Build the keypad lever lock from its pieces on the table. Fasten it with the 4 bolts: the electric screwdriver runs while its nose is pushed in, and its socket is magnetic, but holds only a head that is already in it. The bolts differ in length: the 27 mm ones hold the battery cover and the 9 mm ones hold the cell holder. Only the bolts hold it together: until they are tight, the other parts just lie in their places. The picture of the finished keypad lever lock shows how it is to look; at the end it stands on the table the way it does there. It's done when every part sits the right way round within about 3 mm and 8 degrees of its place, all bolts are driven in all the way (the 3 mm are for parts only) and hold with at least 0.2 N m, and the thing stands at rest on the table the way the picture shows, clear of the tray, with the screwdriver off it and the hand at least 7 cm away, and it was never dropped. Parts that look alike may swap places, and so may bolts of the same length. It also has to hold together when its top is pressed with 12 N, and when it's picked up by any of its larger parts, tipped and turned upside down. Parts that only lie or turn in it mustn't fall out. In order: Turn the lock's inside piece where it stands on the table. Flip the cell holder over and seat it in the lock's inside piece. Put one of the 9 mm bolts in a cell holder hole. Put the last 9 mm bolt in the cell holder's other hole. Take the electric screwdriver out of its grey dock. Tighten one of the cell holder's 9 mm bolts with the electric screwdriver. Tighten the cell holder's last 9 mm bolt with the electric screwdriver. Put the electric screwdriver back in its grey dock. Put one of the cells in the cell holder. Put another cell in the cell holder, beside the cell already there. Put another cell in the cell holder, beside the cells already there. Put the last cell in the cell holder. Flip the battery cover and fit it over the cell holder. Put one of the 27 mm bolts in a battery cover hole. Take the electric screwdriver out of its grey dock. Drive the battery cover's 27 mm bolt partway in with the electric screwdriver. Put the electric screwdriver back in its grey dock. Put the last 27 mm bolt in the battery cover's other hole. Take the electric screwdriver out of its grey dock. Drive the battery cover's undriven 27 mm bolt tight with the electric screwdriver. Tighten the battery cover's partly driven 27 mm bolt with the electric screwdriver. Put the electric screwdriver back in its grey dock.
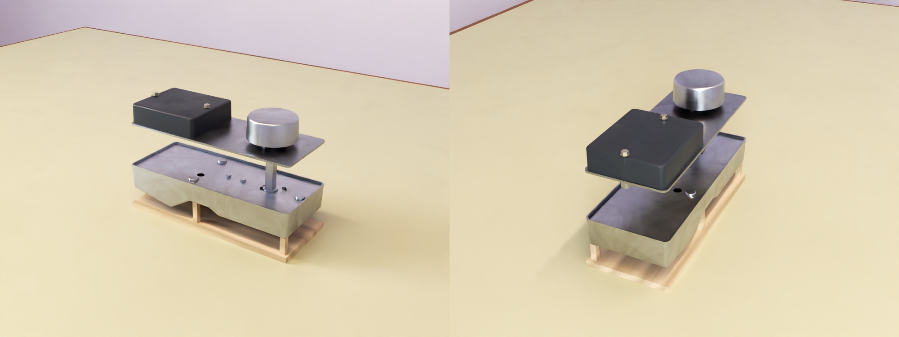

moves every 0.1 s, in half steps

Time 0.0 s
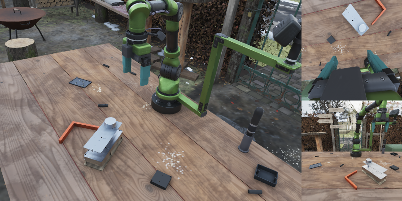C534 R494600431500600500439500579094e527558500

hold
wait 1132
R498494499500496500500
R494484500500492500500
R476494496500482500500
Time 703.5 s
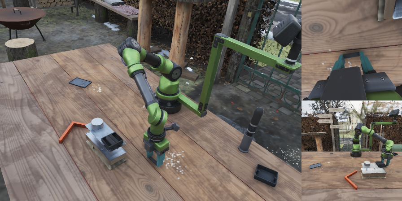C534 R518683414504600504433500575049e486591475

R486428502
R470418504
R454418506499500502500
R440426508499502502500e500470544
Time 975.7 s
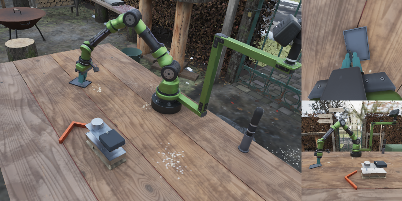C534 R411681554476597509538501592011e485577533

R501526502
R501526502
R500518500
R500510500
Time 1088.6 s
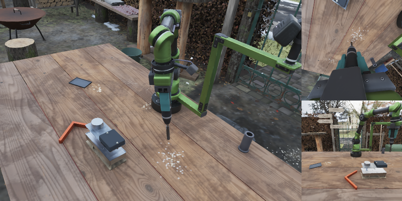C534 R525613409518598498513499599033e527563486

R597508498499466490500
R596510501500466492500
R592512504500466492500
R589514509502466491500
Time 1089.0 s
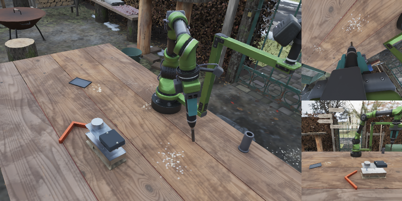C534 R546616409524597504487500599033e530563485

R586516512502466491500
R587518514502468491500
R587520516502468491500
R587520516504468493500
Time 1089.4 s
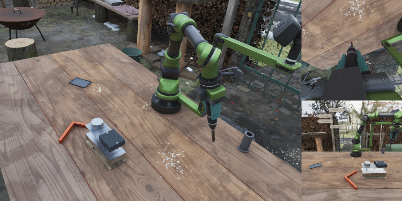C534 R562619412528595510466500594033e533565482

R585518514504470493500
R581514517502474493500
R576512521502478493500
R571510524503482495500
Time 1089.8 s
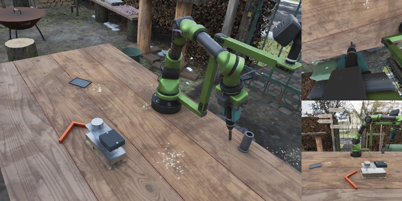C534 R581623415529594519446500584033e537567477

R563508526501488498500
R554506529
R547502529502498499500e502498501
R545500529
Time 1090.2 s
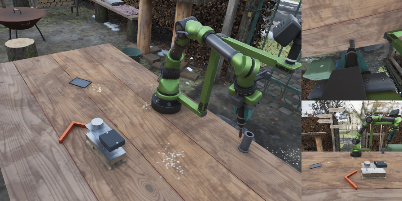C534 R595626422529593523440499580033e540568477

R543502528e501498502
R544502532
R539502529e503498503
R536500525
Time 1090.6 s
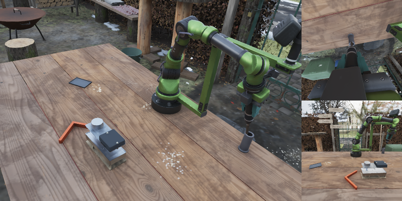C534 R605626429529593523439499580033e541567477

R525500516e496502495
R513498509
R502498501
R500498500499500498500
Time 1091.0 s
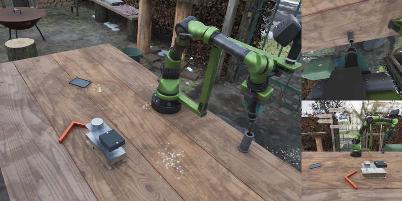C534 R608627431529593523440499580033e541568477

R500498500
hold
hold
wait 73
Re491506490
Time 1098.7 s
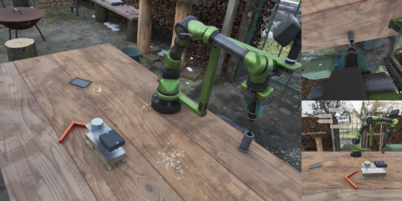C534 R608627431529593523439500580033e541567477

Re480512481
Re474516474
R500498500e472518472
Re465526464
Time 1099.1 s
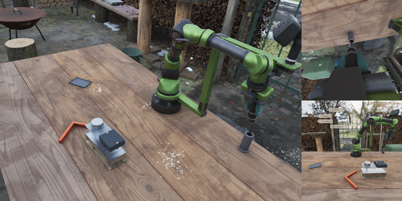C534 R608627431529593523440500580033e536570473

Re468526465
Re475528468
Re476530467
Re478532467
